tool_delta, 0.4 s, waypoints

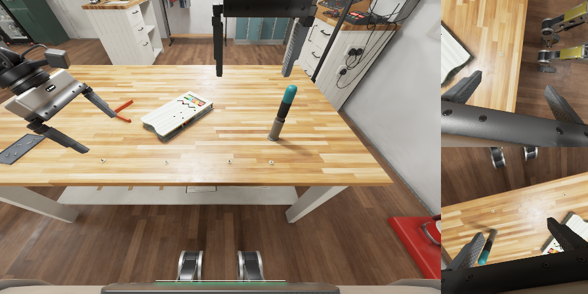R 59 116 281, 0 100 0, -100 0 0, 110. L -302 254 270, 40 92 -1, -9 3 -100, 110. Base. Head 0 50. Camera 478, 0 77 64, 100 0 0

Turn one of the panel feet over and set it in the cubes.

R500500499500500500500 L516479521496485488500 E500499
